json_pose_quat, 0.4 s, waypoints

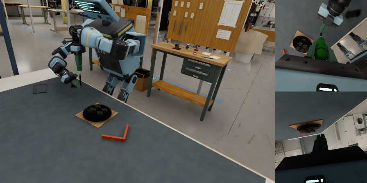R 440 72 871, -21 85 -48, -97 -24 0, 2. L 437 81 1052, 1 1 -100, -89 -46 -1, 33. Base. Camera 1126 1044 1466, -74 -49 -47, -59 80 10
{"right": {"position": [0.440, 0.072, 0.871], "rotation": [0.314, -0.677, 0.530, 0.403], "gripper": 0.002}, "left": {"position": [0.437, 0.081, 1.052], "rotation": [0.005, -0.853, 0.521, -0.002], "gripper": 0.033}, "base": [0.000, 0.000, 0.000]}

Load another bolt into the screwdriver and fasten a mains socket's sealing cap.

{"right": {"position": [0.441, 0.071, 0.872], "rotation": [0.316, -0.676, 0.530, 0.403], "gripper": 0.000}, "left": {"position": [0.440, 0.079, 1.052], "rotation": [0.001, -0.753, 0.658, 0.004], "gripper": 0.000}}
